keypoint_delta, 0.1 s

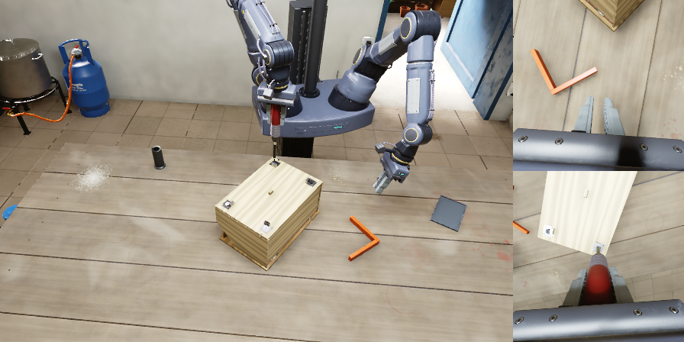R 68 686 1002, 1 100 0, -97 1 25, 31. L 420 890 904, -35 93 -9, -1 9 100, 14. Base. Camera 1033, 1 67 74, 100 -1 0

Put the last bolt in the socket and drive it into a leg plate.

R488507504489501504507500499 L490494489558512515552516515 B500500500
